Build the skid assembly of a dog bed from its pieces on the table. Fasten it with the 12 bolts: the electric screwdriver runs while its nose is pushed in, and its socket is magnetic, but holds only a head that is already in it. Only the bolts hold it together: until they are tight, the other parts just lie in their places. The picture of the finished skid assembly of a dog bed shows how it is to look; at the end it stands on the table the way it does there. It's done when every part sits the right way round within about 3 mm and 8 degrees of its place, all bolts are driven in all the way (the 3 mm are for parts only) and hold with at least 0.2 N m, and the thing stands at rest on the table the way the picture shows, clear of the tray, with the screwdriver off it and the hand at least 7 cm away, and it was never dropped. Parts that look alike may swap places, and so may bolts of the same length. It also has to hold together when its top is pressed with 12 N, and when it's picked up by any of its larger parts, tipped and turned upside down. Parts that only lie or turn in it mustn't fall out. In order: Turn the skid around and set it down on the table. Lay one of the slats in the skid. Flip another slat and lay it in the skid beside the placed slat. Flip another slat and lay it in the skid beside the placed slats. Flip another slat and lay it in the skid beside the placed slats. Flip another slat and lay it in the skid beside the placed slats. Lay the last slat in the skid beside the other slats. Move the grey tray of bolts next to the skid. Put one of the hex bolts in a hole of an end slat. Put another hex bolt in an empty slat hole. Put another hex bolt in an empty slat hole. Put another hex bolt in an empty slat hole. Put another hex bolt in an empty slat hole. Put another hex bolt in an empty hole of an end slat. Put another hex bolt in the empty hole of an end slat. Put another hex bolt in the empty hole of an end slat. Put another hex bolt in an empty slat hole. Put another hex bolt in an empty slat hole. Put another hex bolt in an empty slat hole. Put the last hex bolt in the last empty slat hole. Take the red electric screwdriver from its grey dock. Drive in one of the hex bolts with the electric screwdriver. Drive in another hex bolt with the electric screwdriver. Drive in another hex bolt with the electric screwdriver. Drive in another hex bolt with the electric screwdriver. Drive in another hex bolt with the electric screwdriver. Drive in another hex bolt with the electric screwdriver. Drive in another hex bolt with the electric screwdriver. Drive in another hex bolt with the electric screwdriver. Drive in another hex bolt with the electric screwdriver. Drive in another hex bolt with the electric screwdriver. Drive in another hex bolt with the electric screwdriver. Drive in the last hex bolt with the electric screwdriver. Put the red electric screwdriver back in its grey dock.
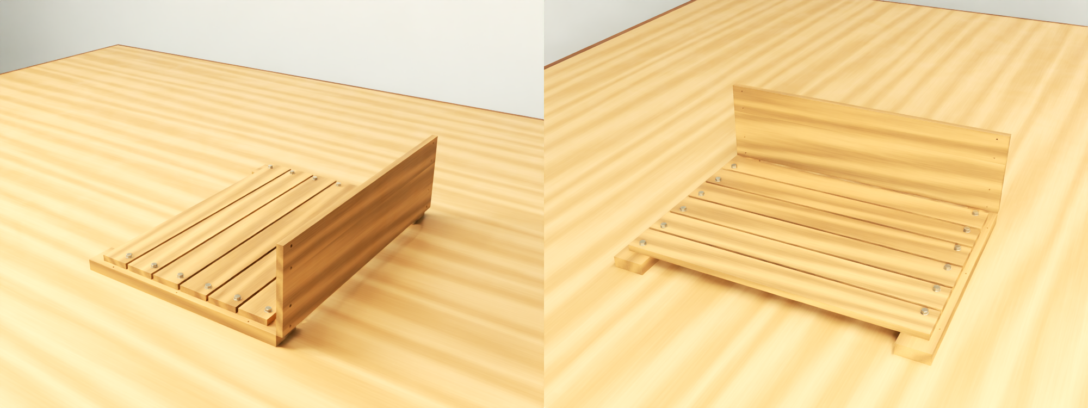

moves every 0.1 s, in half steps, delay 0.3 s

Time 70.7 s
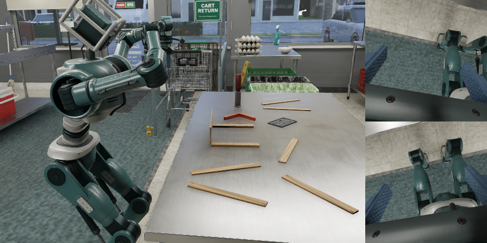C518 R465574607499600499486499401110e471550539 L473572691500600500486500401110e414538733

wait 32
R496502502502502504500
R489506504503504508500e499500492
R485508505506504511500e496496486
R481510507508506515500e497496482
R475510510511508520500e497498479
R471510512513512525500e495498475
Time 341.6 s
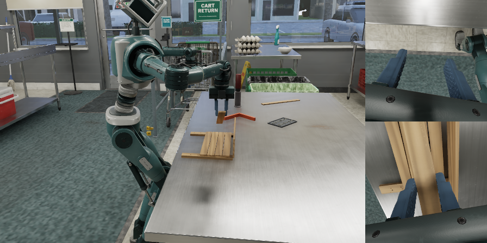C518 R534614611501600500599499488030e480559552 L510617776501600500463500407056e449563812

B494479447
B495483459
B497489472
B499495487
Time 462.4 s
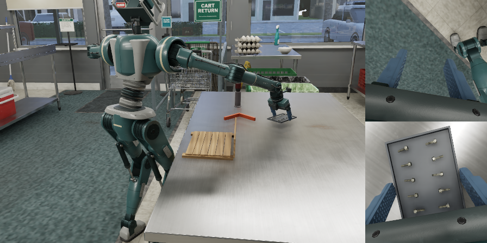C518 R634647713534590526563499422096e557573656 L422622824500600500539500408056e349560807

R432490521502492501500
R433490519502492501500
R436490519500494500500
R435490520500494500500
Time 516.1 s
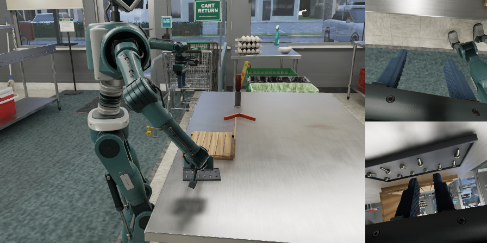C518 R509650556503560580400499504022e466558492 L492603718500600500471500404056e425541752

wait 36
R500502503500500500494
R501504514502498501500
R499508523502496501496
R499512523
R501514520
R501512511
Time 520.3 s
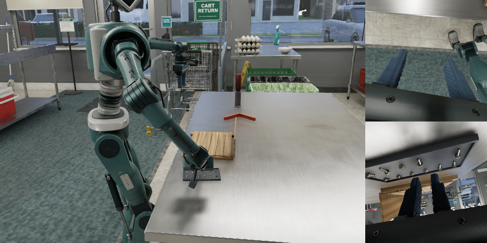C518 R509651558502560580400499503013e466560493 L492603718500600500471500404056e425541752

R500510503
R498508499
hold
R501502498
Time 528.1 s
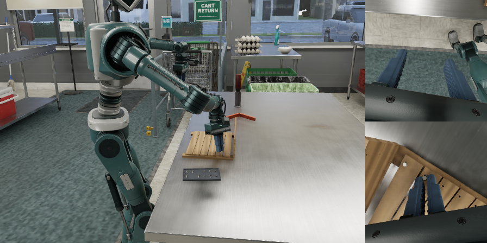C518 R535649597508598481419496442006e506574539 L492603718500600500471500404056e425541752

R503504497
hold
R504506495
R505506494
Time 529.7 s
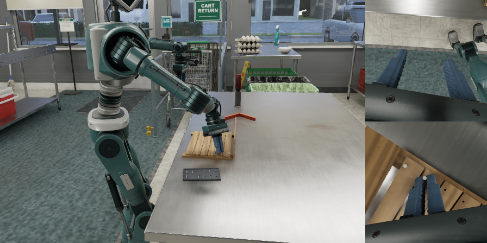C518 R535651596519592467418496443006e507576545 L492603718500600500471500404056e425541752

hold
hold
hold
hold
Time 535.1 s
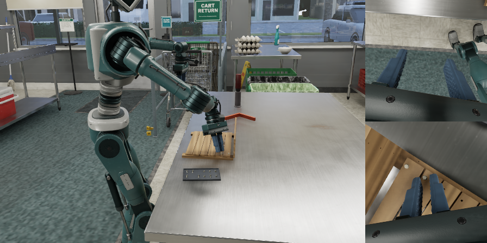C518 R535647596517593468417496444013e508575543 L492603718500600500471500404056e425541752

R495494493529518515500
R494496492528518514500
R495496490528518514500
R495498490529518512500
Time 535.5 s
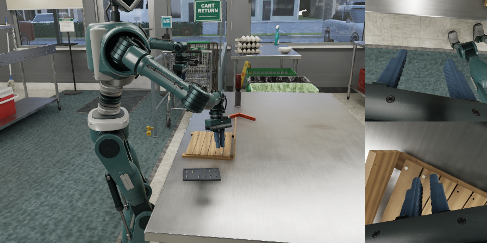C518 R535644595504599485411496454013e505573533 L492603718500600500471500404056e425541752

R495498490531518510500
R495498490531518510500
R497496492530518508500
R496498489532518506500
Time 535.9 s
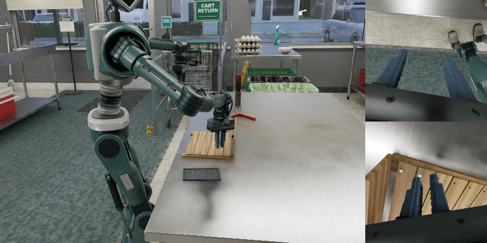C518 R533643593493599508406496466013e500572523 L492603718500600500471500404056e425541752

R495498488532518506500
R493498486530518505500
R492498485530518505500
R490498481531518503500
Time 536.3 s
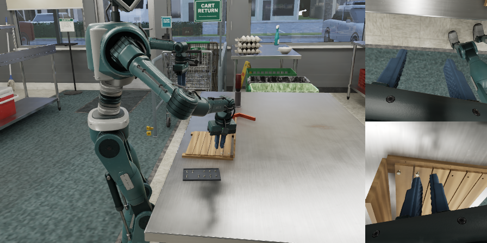C518 R533642590491594532402497479013e492572514 L492603718500600500471500404056e425541752

R487500475533518502505
R481500470533516502500e456480459
R474498459531516500503
R469498444530518499500
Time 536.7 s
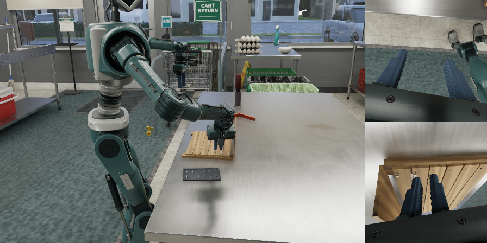C518 R531642587494583555400498493013e482570505 L492603718500600500471500404056e425541752

R462500431525516498503
R457502418517510499500
R454508418511506499505
R456518428510504498500
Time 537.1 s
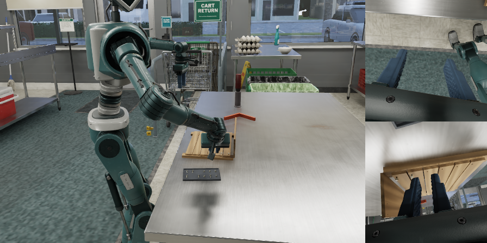C518 R524642576503569573400498506016e470563496 L492603718500600500471500404056e425541752

R468530449508504499500
R485540474508504499500
R497536495
R499518502
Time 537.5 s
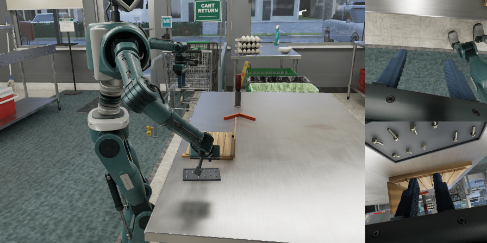C518 R515645559508562578401499511022e463558491 L492603718500600500471500404056e425541752

hold
R500500500
hold
hold
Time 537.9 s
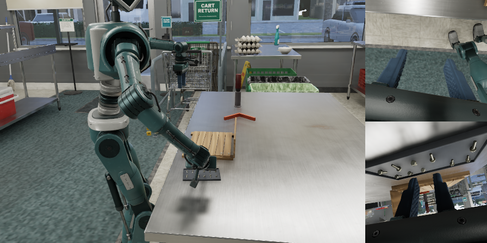C518 R514650557509560580401499512022e462562493 L492603718500600500471500404056e425541752

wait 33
R502502504500500500494
R505506512500498500500
R507508517500496500495
R506510518
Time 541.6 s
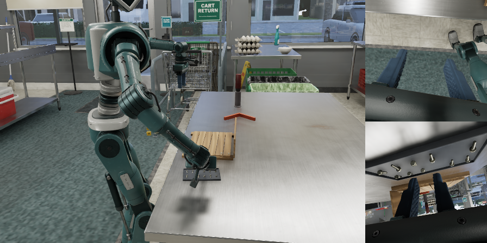C518 R514650558509560580401499512018e462563493 L492603718500600500471500404056e425541752

R501512514500498500500
R502512507
R502508501
R500506500
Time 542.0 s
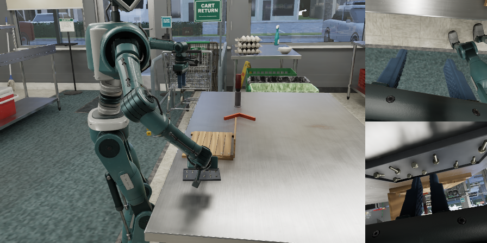C518 R515653561507560580400499510013e463566495 L492603718500600500471500404056e425541752

R500504500
hold
hold
hold
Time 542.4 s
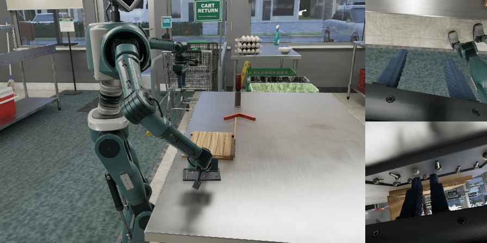C518 R515654561507560580400499510013e463568495 L492603718500600500471500404056e425541752

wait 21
R500500500500500500487
hold
hold
hold
R500494500
R500476500494498500500
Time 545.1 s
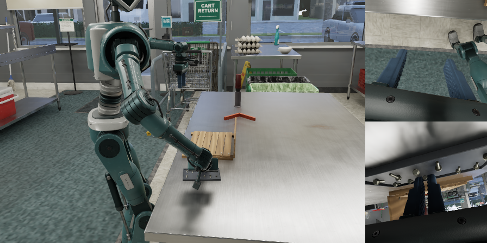C518 R515654561507560580400499510006e463568495 L492603718500600500471500404056e425541752

R502464504489494501500
R504466517482486503500
R508474528475482502500
R512480532472480499500
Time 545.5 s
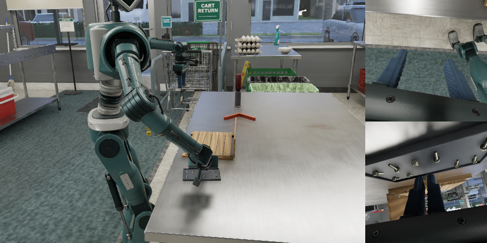C518 R515650562505563577400499508006e464563494 L492603718500600500471500404056e425541752

R513486535472480499500
R513492535470482498500
R513496535469482497500
R514498533470482495500
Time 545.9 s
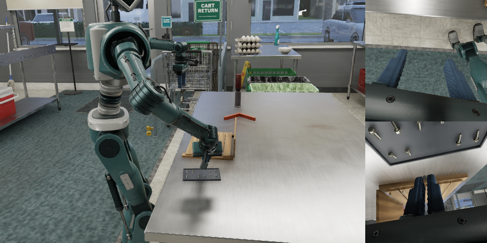C518 R518645569494578563400499493006e472561495 L492603718500600500471500404056e425541752

R514498533471482494500
R513496535471482494500
R511496536471482494500
R511496536471480491500
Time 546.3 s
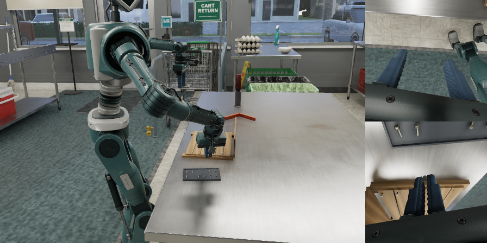C518 R521644576490590542402499479006e480566501 L492603718500600500471500404056e425541752

R511496536472480489500
R510496535472482489500e546518550
R510498535472482489500
R510498535474482488500
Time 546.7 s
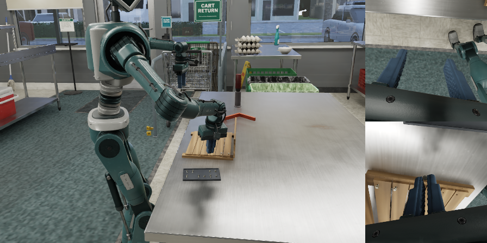C518 R523643584491598520406499465006e489571511 L492603718500600500471500404056e425541752

R510498535475482486500
R508500533473480485500
R508502531475482486500
R508510525479486487500
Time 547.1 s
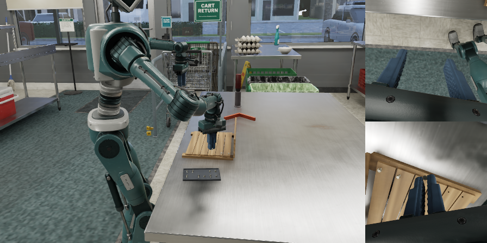C518 R525643592500600499412499453006e498575524 L492602718500600500471500404056e425541752

R505516515485488490500
R502512507
hold
hold
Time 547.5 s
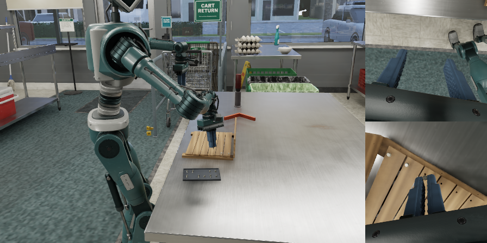C518 R527645597510598483418499443006e503578535 L492603718500600500471500404056e425541752

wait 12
R499502502
R499510502
R497514503
R497514503
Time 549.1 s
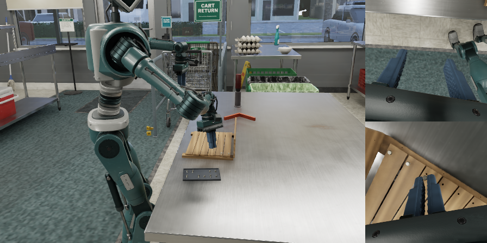C518 R527645598511598483418499442006e503578535 L492603718500600500471500404056e425541752

R499514502
R499512502
R499508502
R500506500
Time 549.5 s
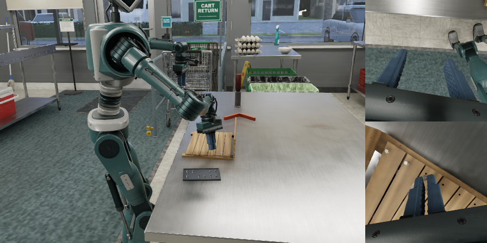C518 R526648598510598483418499442006e502580536 L492603718500600500471500404056e425541752

R501502498
R503502497
R504502495
hold
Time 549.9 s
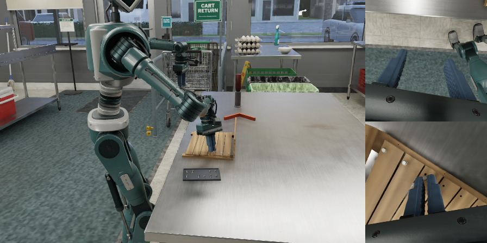C518 R526650598511598483419499442006e502580536 L492603718500600500471500404056e425541752

R502502494
hold
R503502497
R503500497
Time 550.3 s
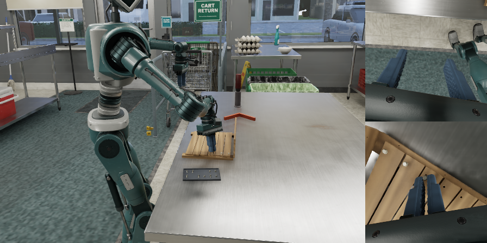C518 R527650598511598483418499442006e502580536 L492603718500600500471500404056e425541752

R501500498497500497500
R500500500492500493500
R499500502487500491500e509500521
R499502502485500490500
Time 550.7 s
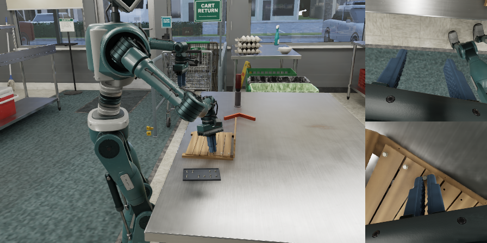C518 R527650597511598483418499442006e502580536 L492603718500600500471500404056e425541752

R499504502485500490500
R499504502486500488500
R499502502491500492500
hold
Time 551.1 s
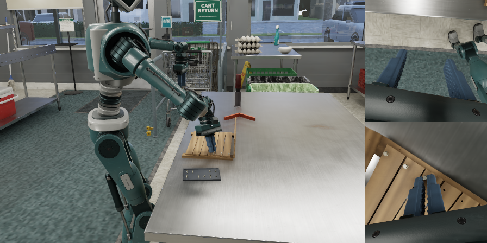C518 R527650597518594472418499442006e503581541 L492603718500600500471500404056e425541752

hold
hold
hold
hold
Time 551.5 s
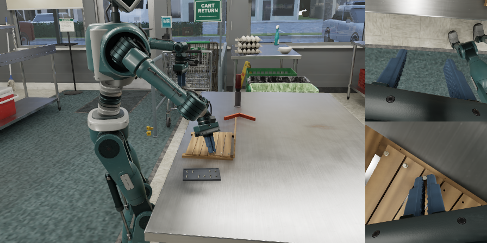C518 R527651598521592468418499442006e503582543 L492603718500600500471500404056e425541752

hold
hold
hold
hold
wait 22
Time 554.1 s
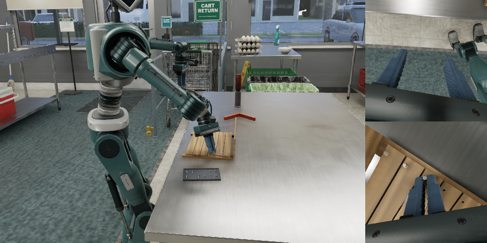C518 R527651598521592468418499442006e503582543 L492603718500600500471500404056e425541752

R500500500500500500514
R500500500500500500507
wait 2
R500494500
R500476500502502501500
R500464500506506505500
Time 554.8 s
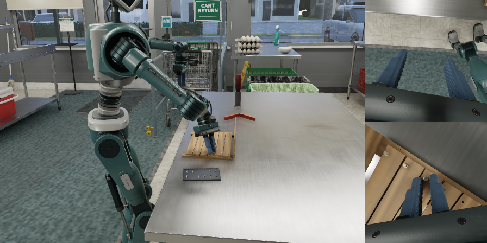C518 R527651598521592468418499442013e503582543 L492603718500600500471500404056e425541752

R498472496516510512500
R497484492525514517500
R496492489528518516500
R498494487528518516500e484486452
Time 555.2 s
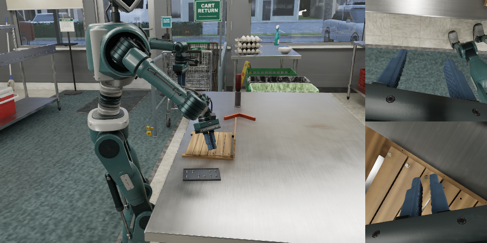C518 R527645598518594472417499445013e503580539 L492603718500600500471500404056e425541752

R498496487529518515500
R499496489531518513500
R500496487529516512500
R500496487529516512500
